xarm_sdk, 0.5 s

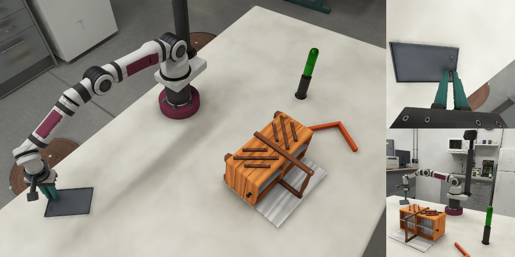R -55 -588 23, -11 -9 -99, -73 -67 14, 10. Camera 645 -603 921, -44 45 -78, 77 64 -6
arm.set_servo_cartesian([-54.5, -588.1, 22.7, 171.8, 0.2, -47.4])
arm.set_gripper_position(107)

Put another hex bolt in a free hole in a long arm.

arm.set_servo_cartesian([-54.5, -589.6, 17.1, 171.8, 0.1, -47.4])
